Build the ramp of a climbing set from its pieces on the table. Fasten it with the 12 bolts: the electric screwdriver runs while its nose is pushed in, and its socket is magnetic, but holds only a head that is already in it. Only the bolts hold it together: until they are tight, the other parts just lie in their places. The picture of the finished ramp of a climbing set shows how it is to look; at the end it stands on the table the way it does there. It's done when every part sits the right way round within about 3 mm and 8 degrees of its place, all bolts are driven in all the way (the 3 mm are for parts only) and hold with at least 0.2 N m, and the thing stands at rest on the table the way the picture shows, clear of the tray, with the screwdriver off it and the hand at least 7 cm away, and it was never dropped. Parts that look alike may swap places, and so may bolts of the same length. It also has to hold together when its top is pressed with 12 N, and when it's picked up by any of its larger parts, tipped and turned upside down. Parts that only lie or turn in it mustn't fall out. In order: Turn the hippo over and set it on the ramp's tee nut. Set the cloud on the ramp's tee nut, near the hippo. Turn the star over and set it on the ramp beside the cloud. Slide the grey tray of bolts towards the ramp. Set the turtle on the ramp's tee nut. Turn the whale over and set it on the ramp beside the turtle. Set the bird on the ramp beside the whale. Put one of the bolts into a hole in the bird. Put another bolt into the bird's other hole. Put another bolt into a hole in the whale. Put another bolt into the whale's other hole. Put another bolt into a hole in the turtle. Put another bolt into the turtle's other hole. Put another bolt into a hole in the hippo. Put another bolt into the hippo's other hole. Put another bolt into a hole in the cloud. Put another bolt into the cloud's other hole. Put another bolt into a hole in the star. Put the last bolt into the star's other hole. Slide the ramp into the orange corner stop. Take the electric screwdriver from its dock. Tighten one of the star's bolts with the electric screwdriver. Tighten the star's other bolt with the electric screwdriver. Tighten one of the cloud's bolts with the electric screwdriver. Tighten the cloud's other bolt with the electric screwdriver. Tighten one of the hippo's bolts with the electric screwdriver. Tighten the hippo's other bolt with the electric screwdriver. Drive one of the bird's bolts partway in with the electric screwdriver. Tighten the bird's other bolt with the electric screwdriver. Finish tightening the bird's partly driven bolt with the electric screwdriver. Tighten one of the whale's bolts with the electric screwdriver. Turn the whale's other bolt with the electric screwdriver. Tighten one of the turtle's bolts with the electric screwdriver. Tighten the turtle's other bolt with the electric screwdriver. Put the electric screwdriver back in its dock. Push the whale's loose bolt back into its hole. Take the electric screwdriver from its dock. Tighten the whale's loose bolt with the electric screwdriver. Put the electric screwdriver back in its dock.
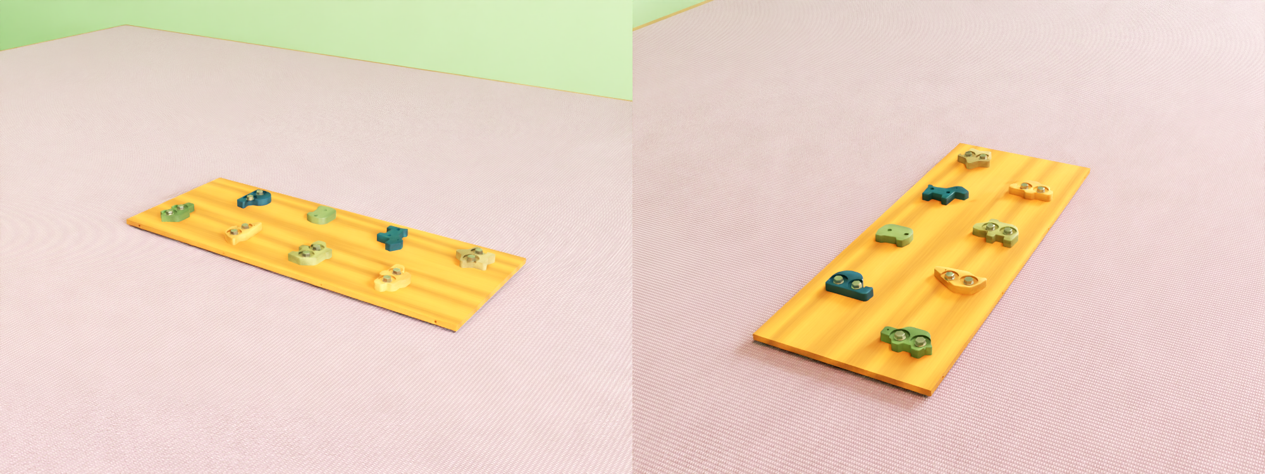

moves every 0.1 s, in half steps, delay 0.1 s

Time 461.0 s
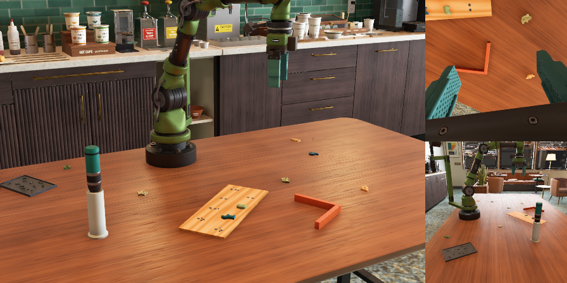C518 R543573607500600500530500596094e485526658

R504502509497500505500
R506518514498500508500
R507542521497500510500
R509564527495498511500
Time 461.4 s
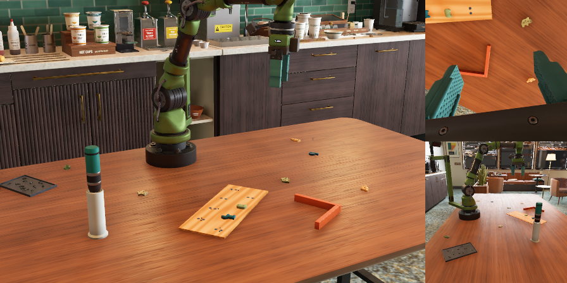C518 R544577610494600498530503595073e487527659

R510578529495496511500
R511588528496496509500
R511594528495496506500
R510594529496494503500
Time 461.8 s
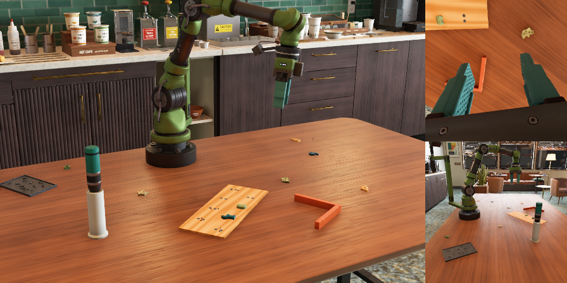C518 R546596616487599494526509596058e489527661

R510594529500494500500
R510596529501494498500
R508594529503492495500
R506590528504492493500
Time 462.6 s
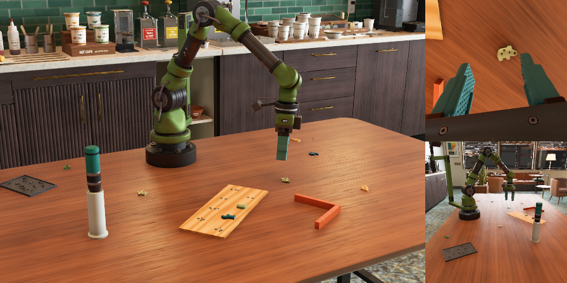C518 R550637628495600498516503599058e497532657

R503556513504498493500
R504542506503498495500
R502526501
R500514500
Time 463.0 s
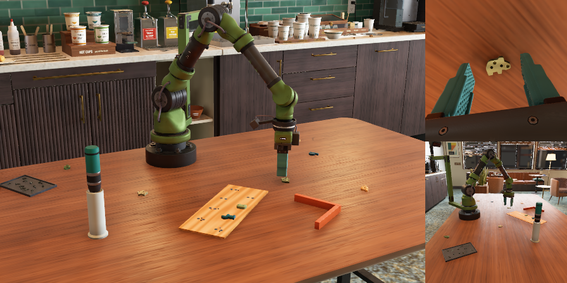C518 R551646630500600500515500599058e500534654

R500506500
R500502500
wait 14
R500500500500500500496
R500506500
R502512501500498500500
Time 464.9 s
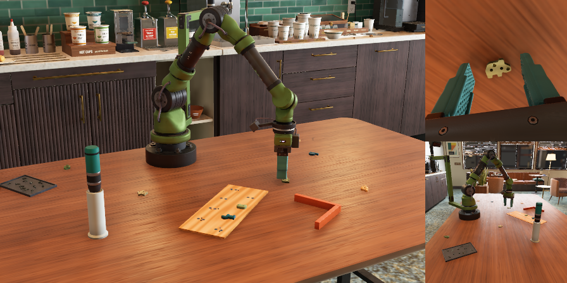C518 R551648630500600500515500599058e501535653

R502514501
R503514499500498500496
R500514500500498500496
R500512500500498500496
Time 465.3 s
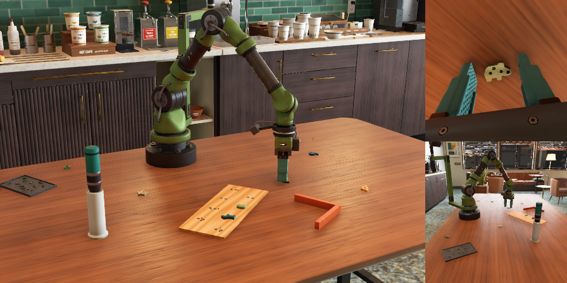C518 R551651630500600500514500599050e503537652

R500510500500500500496
R500508500
R500506500
R500502500500500500496
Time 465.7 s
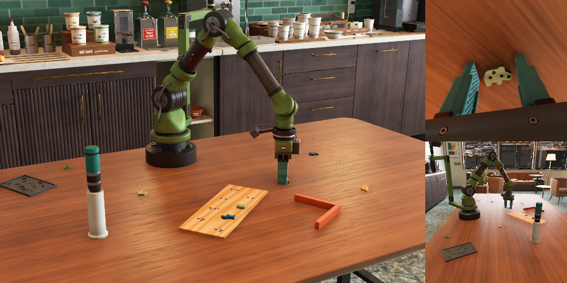C518 R551653630500600500513500599046e504537652

hold
R500502500500500500496
hold
R500502500500500500496
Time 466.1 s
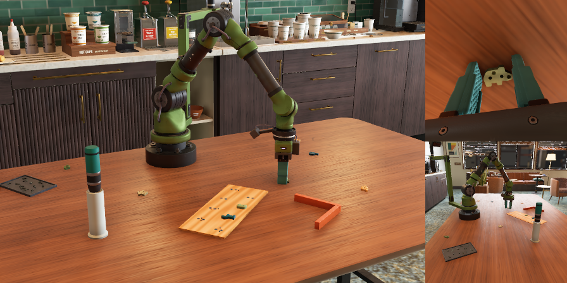C518 R551653630500600500513500599038e504537652

hold
R500502500500500500496
hold
R500502500500500500496
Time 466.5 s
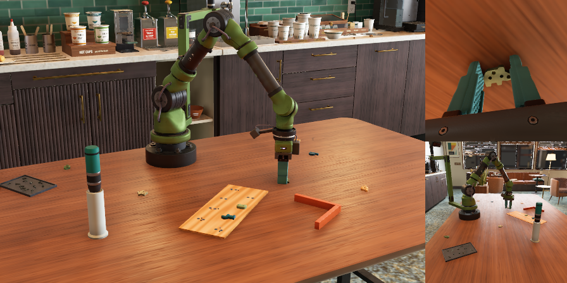C518 R552653630500600500513500599034e504537652

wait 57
R500496500
R500492500502500501500
R502484501504504502500
R503476504506510501500
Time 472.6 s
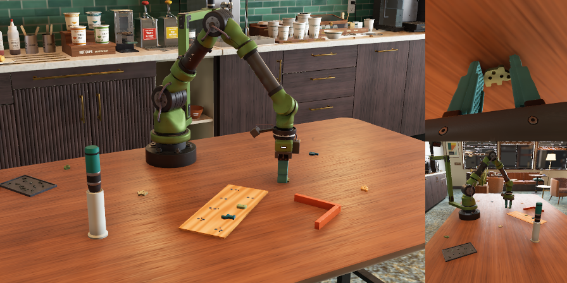C518 R551651630499600501515499599034e503537652

R506474505510522503500
R511476505517534506500
R512482508524546510500
R514486512530554512500
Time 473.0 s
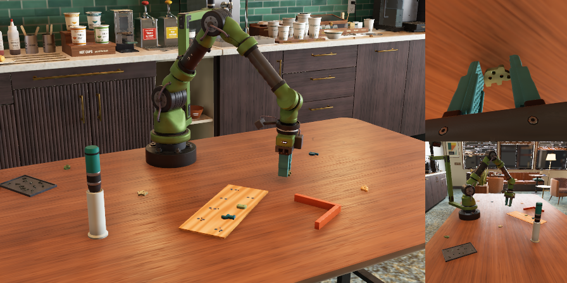C518 R553646631496599514538488592034e503537650

R516490512536560513500
R518490513538562514500
R517492515539562515500
R517492515541564516500
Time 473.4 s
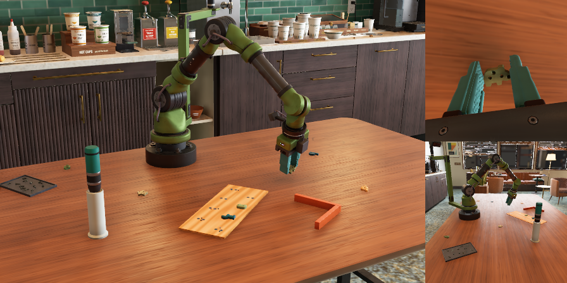C518 R557644634499590543577473558034e506543643

R517492515543564517500
R519492516546562516500
R519494516547560517500
R520496514550560516500
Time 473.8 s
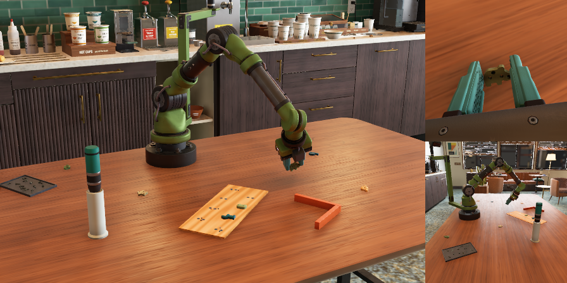C518 R561642638515572568596474506034e506549635

R518498513551558514500
R515498514552554512500
R514502512546546512500
R513508509538538510500
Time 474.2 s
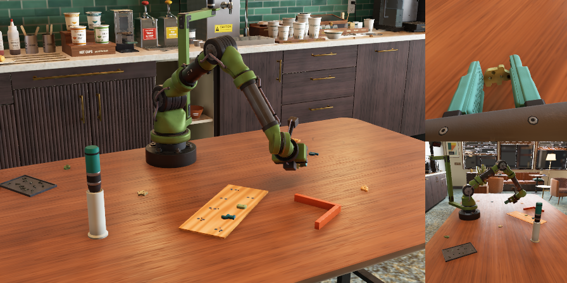C518 R564642640537548579592488464034e505554630

R508512506527526504500
R504512504517516502500
R504512502508508502500
R502510501
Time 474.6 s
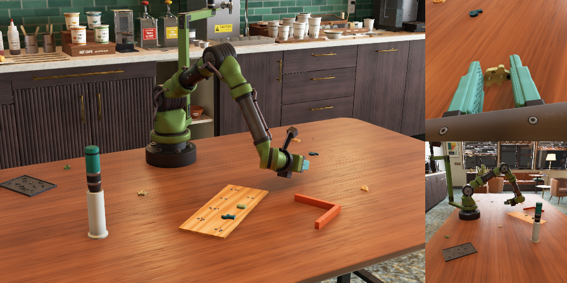C518 R566644642550535579585499447034e504558625

hold
hold
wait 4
R498502499500500500508
R498508499
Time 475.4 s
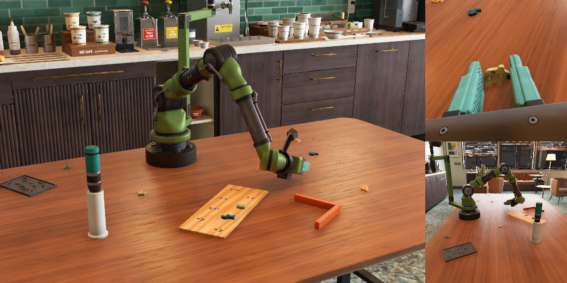C518 R566645642550535579585500447034e504559625

R498512499502500501500
R499510497
R498506495
R496504494
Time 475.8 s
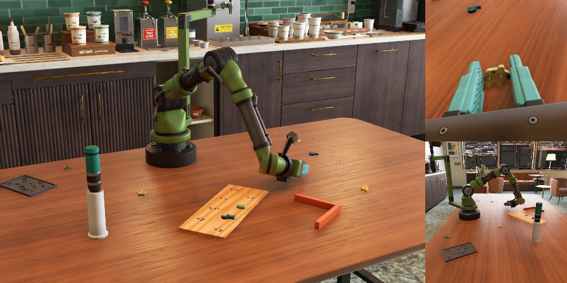C518 R566647641550535579585500447034e505561624

R495504493
R495504493
R494502490
R492500489
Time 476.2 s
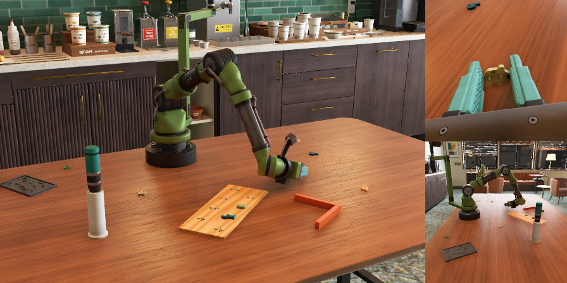C518 R565648640550535579585500447034e504562623

R494502490
R495502488
R495502488
R493502487
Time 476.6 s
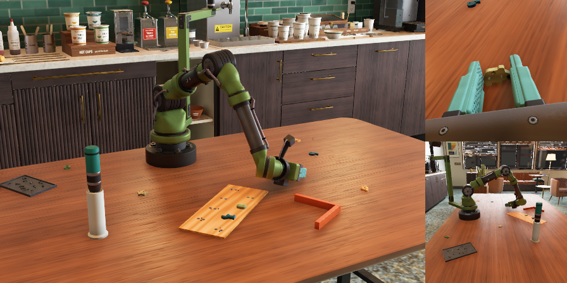C518 R563648637550535579585500447034e503563621

R494502490
R494502490
R494502490
R494502490
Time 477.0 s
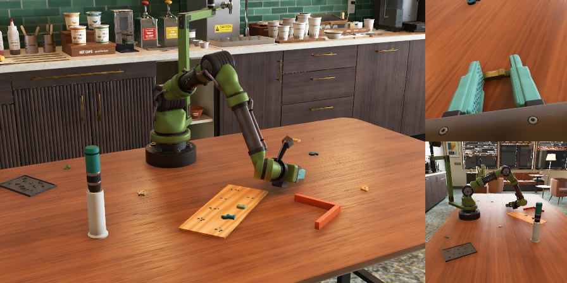C518 R562648635550535579585500447034e503563621

R496504491
R496504491
R496502494496500503500
R497502496490500506500
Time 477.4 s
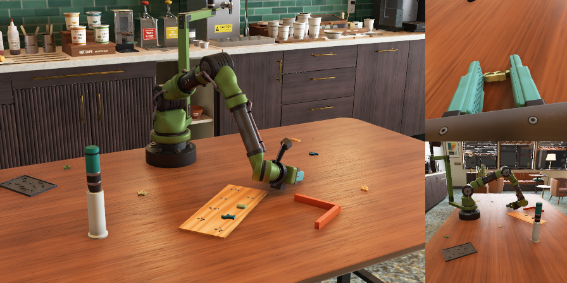C518 R560649633550536579585500447034e502564620

R498502499481500511500
R498502499475500514500
R500502500473500518500
R500502500471500519500
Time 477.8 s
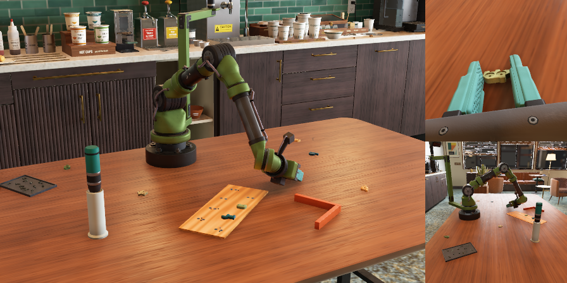C518 R560650633545554571584500446034e504556627

R500502500469500518500
R500502500471500519500
R500504500470500521500
R500504500468498520500
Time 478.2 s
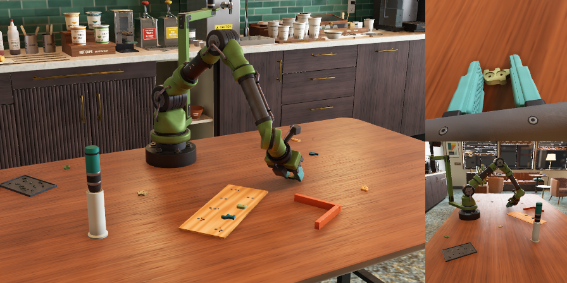C518 R560650633536575556584501446034e507548639

R500504500469498518500
R500504500471500519500
R500504500470500521500
R500504500468500520500
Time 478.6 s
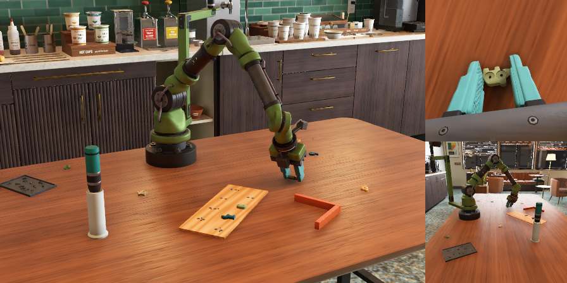C518 R560651632523590537585501447034e510543651

R498504499469500518500
R498506499471500519500
R498506499471500519500
R500506500474500516500
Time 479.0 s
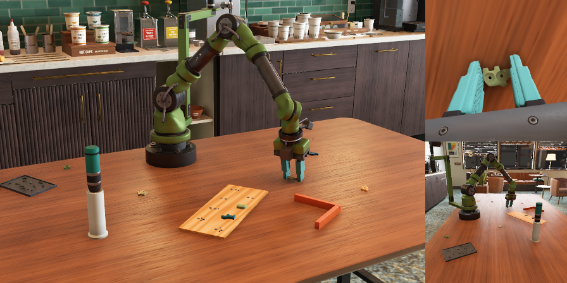C518 R560652632509599515585500447034e514541663

R500506500478500513500
R499504497483500512500
R499502497489500508514
R500502500495500502509
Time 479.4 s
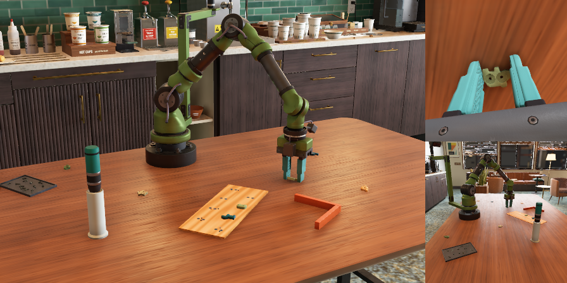C518 R559652632501600502585501447034e517542669

hold
hold
hold
hold
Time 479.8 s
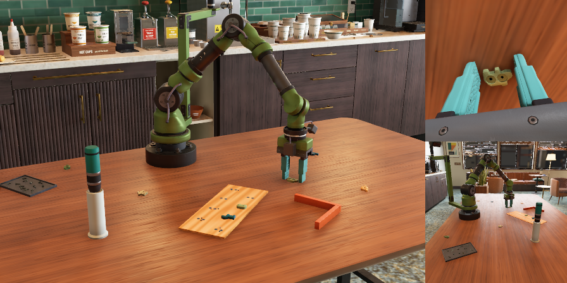C518 R559653632501600501584500446043e517543671

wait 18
R500500500499500502505
R499502497501498503500
hold
R498502499500498500503
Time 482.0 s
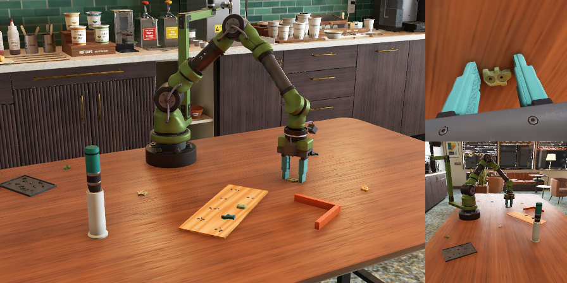C518 R559653632500600501585501447047e517543670

R500502500498500499496
R500502500500500500500
hold
hold
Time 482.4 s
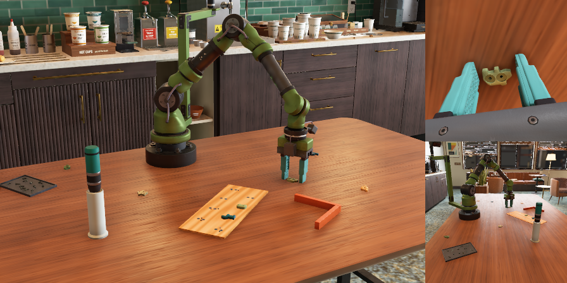C518 R559653631500600501585500447043e517543670

R499502502500500500496
hold
R499502502500500500496
hold
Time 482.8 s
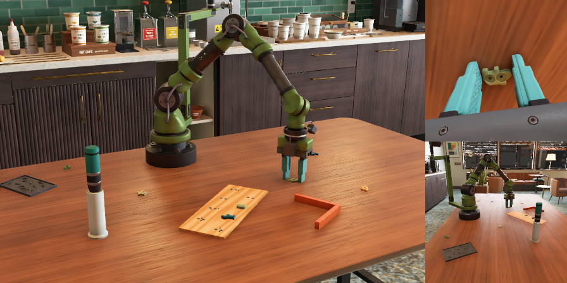C518 R559653631500600500585500447036e517543671

R500502500502500501496
hold
R500502500500500500496
hold
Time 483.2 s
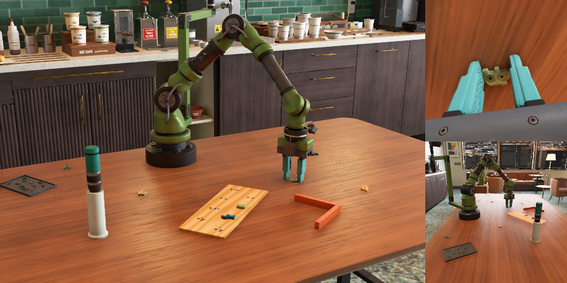C518 R559653632500600501585501447034e517543670

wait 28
R500500500
R500496500
R499488497
R495480493
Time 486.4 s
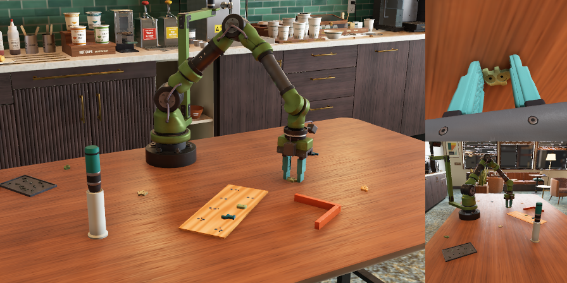C518 R559652632500600501585501447034e517543671

R487476487
R474474476500498500500
R460474460500496500500
R445480448
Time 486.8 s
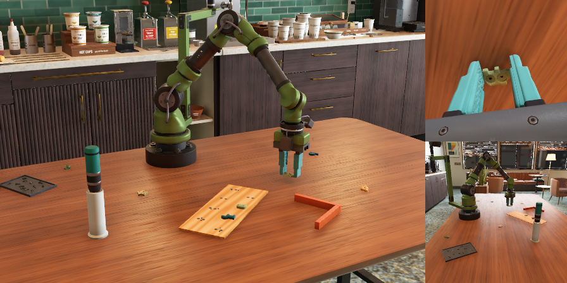C518 R555647627500600501586500449034e513540670

R436486439500496500500
R430490434500494500500
R427492430
R424492429499496502500
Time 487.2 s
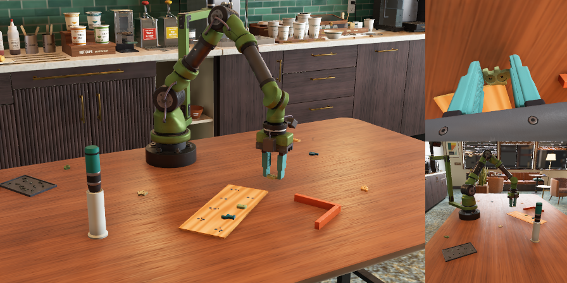C518 R538643612500600501587500451034e506535661

R424494429499494502500
R423496430500494500500
R423498430500494500500
R422500428
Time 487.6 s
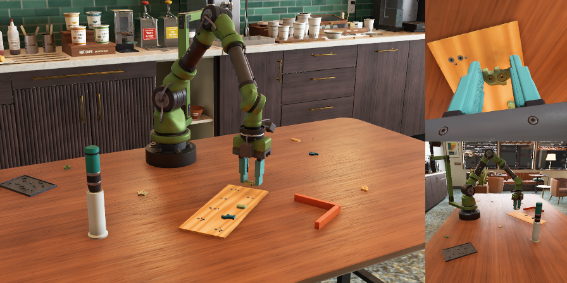C518 R521642596500600501590500455034e500535652

R426502429499496502500
R430504434500496500500
R441510444500496500500
R452516458500496500500
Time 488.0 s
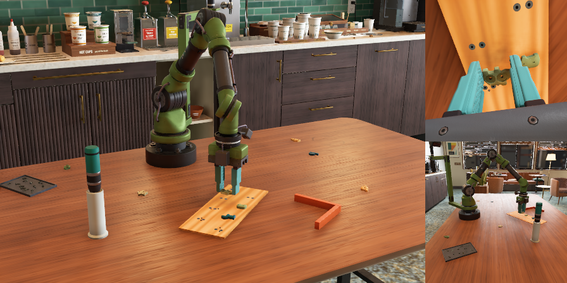C518 R506644582500600501591501458034e497538642

R466518470
R480518481
R491514491
R496510498
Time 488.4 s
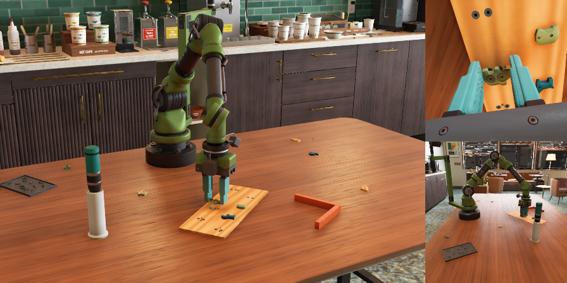C518 R501647577500600501591501459034e496540637

R500506500
hold
hold
hold
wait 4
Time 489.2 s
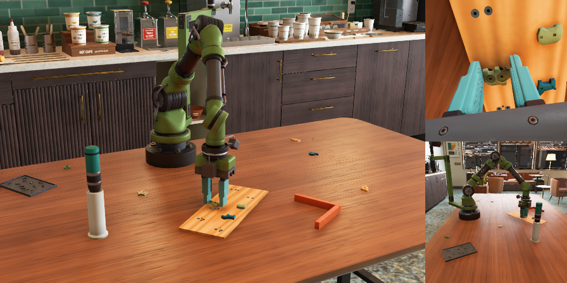C518 R501648577500600501591500459034e496541637

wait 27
R500502500
R499506502
R499508502
R497508501
R497508501
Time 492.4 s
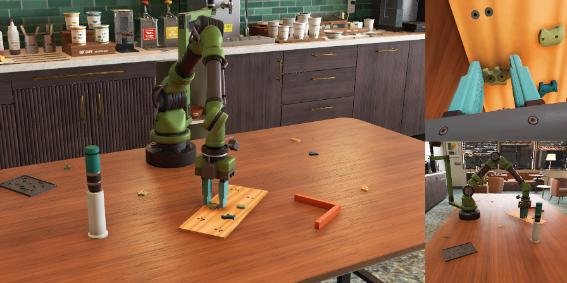C518 R500650578500600501591500459034e496541637

R500508500
R500506500
R500504500
hold
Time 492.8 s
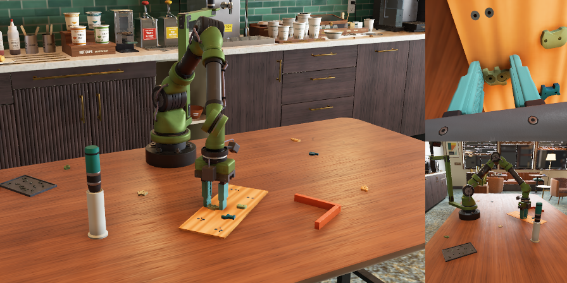C518 R500651578500600501591500459034e496542636

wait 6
R500500500
R500498500
hold
R500498500500500500514
R500500500500500500512
hold
hold
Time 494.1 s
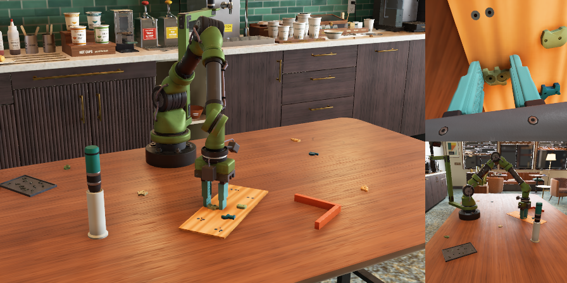C518 R500651578500600501591500459042e496542636

hold
hold
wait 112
R500496500
R500490500
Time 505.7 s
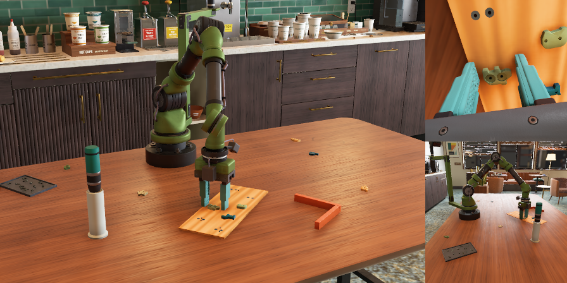C518 R500650578500600501591500459046e496542636

R506482501498502499500
R515478505498506499512
R532474512498512499500
R551474514497520496500
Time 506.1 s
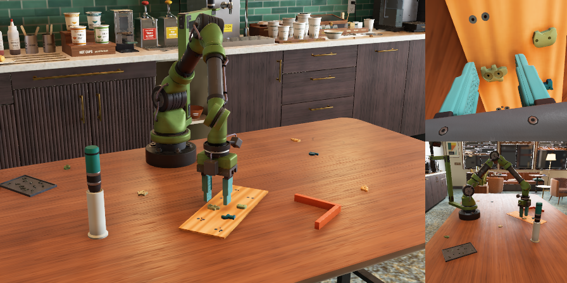C518 R503646579500600500590500456046e496540638

R572478520496528496500
R589486528495534493500
R598490531496538491500
R602490533496538491500
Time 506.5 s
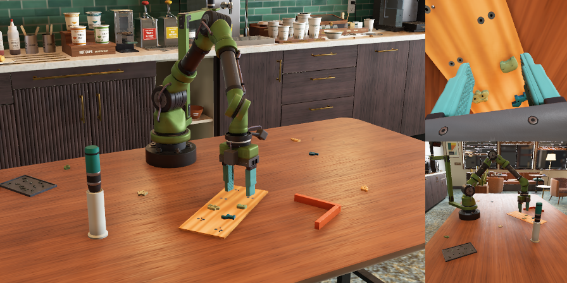C518 R520642584504600496577494437058e501538646

R604492534496538489500
R603494536497538487500
R603498536499536488500
R607500537500534487500
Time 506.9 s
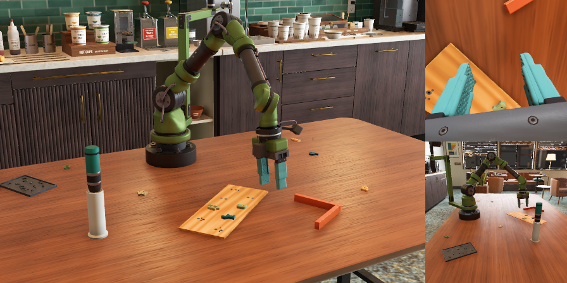C518 R542641591510599492555487418058e509540654

R607498536503534486500
R606498533503534486500
R605500532505532485500
R605500532507532486500
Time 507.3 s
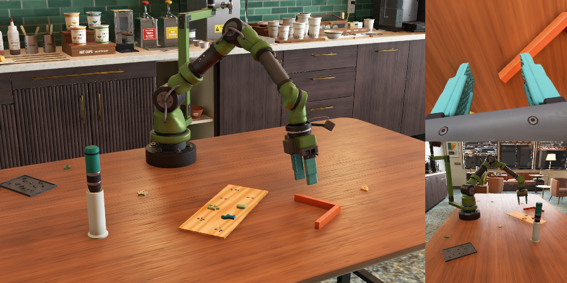C518 R569641600519598490528485405058e520547662

R606500530507530486500
R605504532510530485500
R603506531512528486500
R601508530512526486500
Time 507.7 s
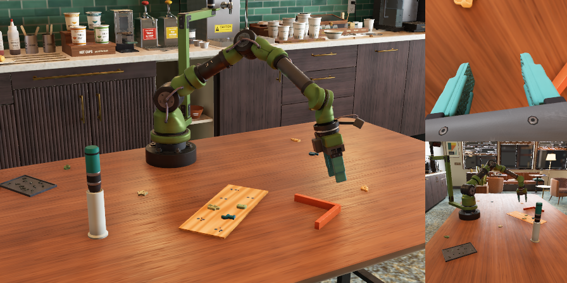C518 R592641607527596492505491401058e528558664

R590512529513522488500
R577518525512520490500
R555518516509514491500
R535516511505508494500
